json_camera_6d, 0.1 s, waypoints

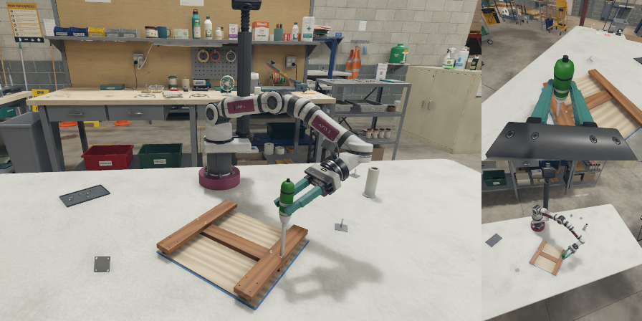R 102 104 669, -82 52 -26, -47 -33 82, 31. Camera 1278, 2 -93 -36
{"arm": {"position": [0.102, 0.104, 0.669], "rotation": [-0.342, -0.790, -0.508, -0.467, -0.326, 0.822], "gripper": 0.031}}

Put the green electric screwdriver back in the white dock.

{"arm": {"position": [0.113, 0.089, 0.670], "rotation": [-0.343, -0.789, -0.510, -0.467, -0.327, 0.821], "gripper": 0.000}}
